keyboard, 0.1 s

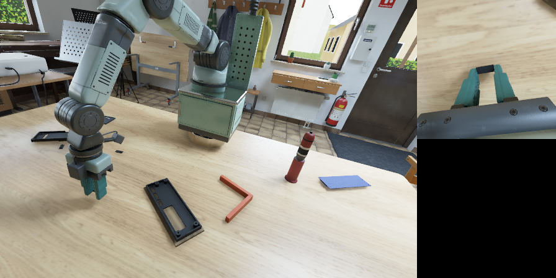R -264 417 387, -1 100 -2, 95 1 -30, 28. Camera 458, 6 49 87, 99 -12 0

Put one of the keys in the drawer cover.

> d5 r8 q4 x3
